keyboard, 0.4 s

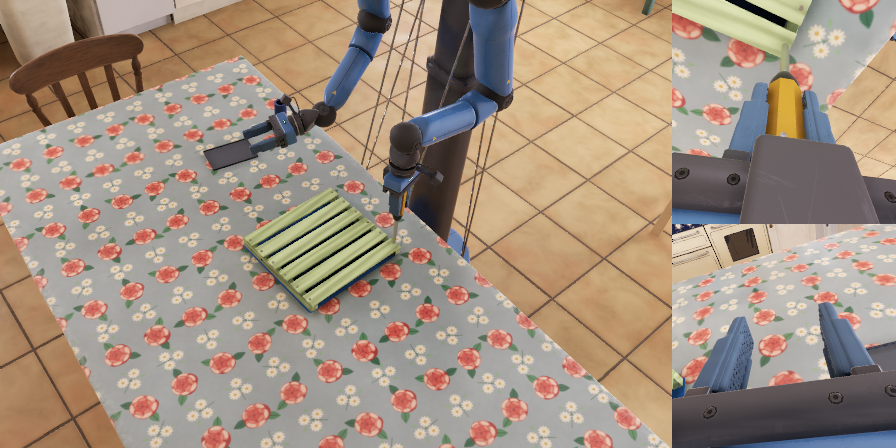R -210 1247 1453, -92 17 -36, -36 0 93, 58. L 192 1231 1194, 2 100 -2, 60 0 80, 29. Base. Camera 1414, 2 74 68, 100 -2 0

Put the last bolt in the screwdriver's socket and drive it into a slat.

L> a1 s1 x28
